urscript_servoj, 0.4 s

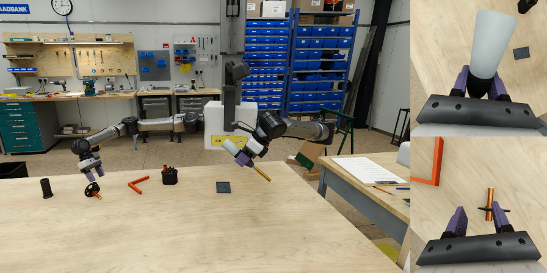R joints 58 85 -63 68 117 -87 83, 417 -655 103, 10 44 -89, 98 -22 0, 50. L joints 102 33 -83 81 -55 81 -49, 574 92 329, -10 -57 -82, -98 18 0, 37. Torso joints 215. Base. Camera 1397 116 689, -93 -18 -32, -19 98 -1
servoj([1.0108, 1.4780, -1.1072, 1.1844, 2.0335, -1.5137, 1.4452]) # right
rq_move(119) # right
servoj([1.7761, 0.5678, -1.4510, 1.4066, -0.9686, 1.4189, -0.8555]) # left
rq_move(153) # left
set_torso([0.215])
set_base([0.000, 0.000, 0.0000])

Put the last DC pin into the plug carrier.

servoj([1.0916, 1.3933, -1.2800, 0.7925, 2.2634, -1.5385, 1.2936]) # right
servoj([1.7828, 0.5645, -1.4473, 1.3975, -0.9632, 1.4275, -0.8562]) # left
rq_move(255) # left
set_torso([0.211])
